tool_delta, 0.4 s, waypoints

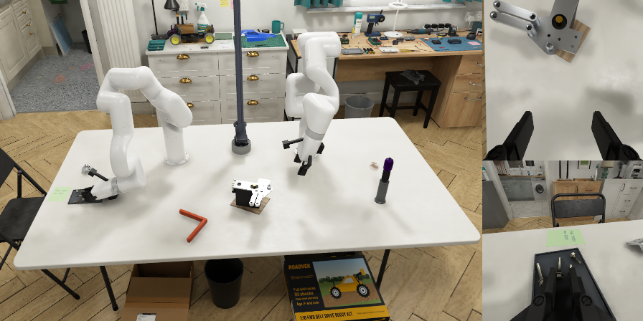R -691 1148 1400, -93 35 13, 14 -1 99, 20. L 226 983 1354, -29 96 -2, -6 0 100, 80. Camera 1938, -1 58 82, 100 2 0

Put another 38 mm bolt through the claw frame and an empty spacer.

R504495511500500500500
